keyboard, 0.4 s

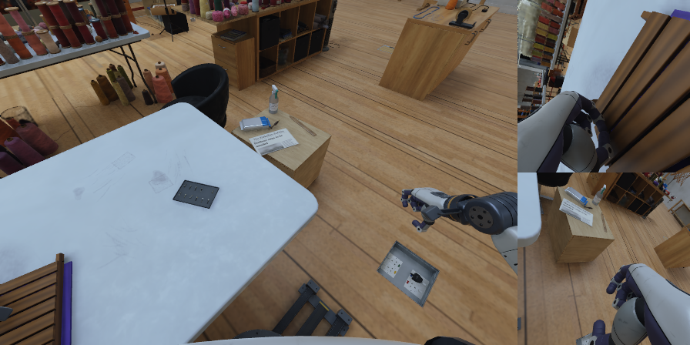R 431 555 312, 0 100 0, -4 0 100, 26, tips 16 18 107, 16 76 107, 6 44 75, -10 40 66, -21 39 59. L -705 646 75, -38 90 -21, 48 0 -88, 0, tips 18 -41 106, 20 -53 108, 7 -45 63, -10 -43 56, -22 -42 51. Base. Head -3 49. Camera 684, 0 76 65, 100 0 0

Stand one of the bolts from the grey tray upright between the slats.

R> x1 L> z4 thumb 0 8 0 index -1 -9 0 middle 0 1 5 ring 0 1 5 little -1 0 3
